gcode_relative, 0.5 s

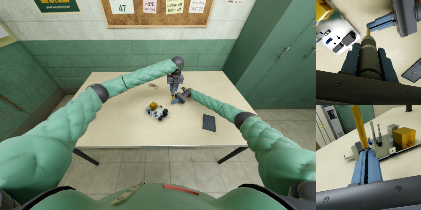R 777 -139 62, -57 82 -5, 82 57 1, 2. L 772 -131 213, 0 0 -100, 0 -100 0, 30. Base. Head -1 47. Camera 147 -4 733, 67 -1 -74, -1 -100 0

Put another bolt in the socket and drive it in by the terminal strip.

T1 G91 G1 X0.2 Y0.3 Z0.5 A0.0 B0.0 C0.0 S5.4
T2 G91 G1 X0.2 Y-0.8 Z-6.6 A0.0 B0.0 C0.0 S0.2
